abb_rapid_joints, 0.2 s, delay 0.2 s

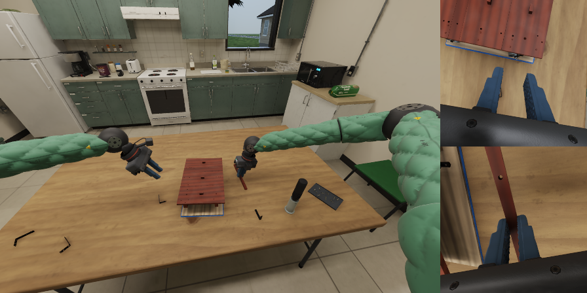R joints 95 49 -120 107 -87 53 49, 722 -223 843, -1 22 -97, 8 -97 -22, 12. L joints 92 61 -101 122 -77 55 -43, 643 174 1007, 0 -51 -86, -99 12 -7, 28. Torso joints 714. Base. Camera 150 -13 1488, 79 -13 -60, -16 -99 0
T_ROB_R: MoveAbsJ [94.5,49.2,-119.8,107.1,-86.8,53.1,48.8], vmax, fine, tool0;
T_ROB_R: g_MoveTo 11.9;
T_ROB_L: MoveAbsJ [92.0,60.7,-100.9,122.3,-77.3,55.4,-42.7], vmax, fine, tool0;
T_ROB_L: g_MoveTo 28.1;
Set_torso [714.0];
Set_base [0.0,0.0,0.0];

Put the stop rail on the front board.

T_ROB_R: MoveAbsJ [91.8,55.3,-111.7,109.9,-70.5,46.1,57.7], vmax, fine, tool0;
T_ROB_R: g_MoveTo 0.0;
T_ROB_L: MoveAbsJ [78.8,58.7,-88.3,119.0,-53.6,37.2,-63.3], vmax, fine, tool0;
T_ROB_L: g_MoveTo 39.1;
Set_torso [715.2];
